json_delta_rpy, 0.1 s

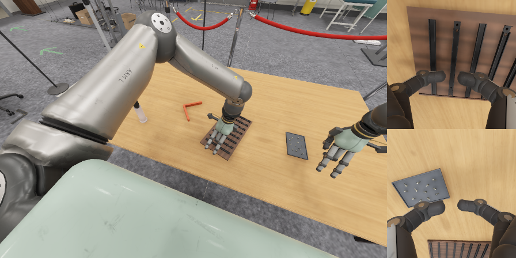R 530 -405 133, 0 0 -100, -99 17 0, 16, tips 0 -18 129, 23 103 129, 0 16 130, -23 102 129. L 506 14 44, -4 4 -100, 95 -30 -5, 16, tips 0 18 129, 23 -103 129, 0 -16 130, -23 -103 129. Base. Head 20 55. Camera 123 23 633, 54 20 -82, 35 -94 0

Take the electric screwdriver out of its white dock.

{"left": {"position": {"x": 1.5, "y": 0.2, "z": 0.2}, "rotation": {"roll": -0.6, "pitch": 0.4, "yaw": 0.5}, "grip": 0.13}}
